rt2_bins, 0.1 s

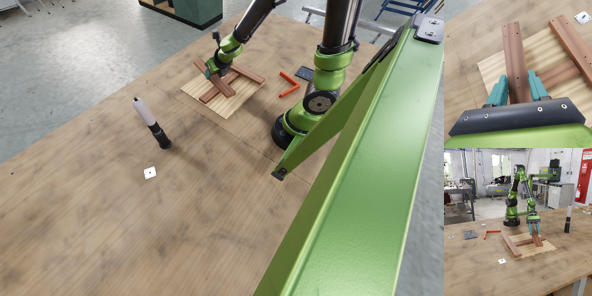R 430 -11 90, 58 -20 -79, -33 -94 -1, 43. Camera 19 449 527, 29 -37 -88, -79 -61 0

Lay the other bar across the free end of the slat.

0 125 140 125 128 127 140 165
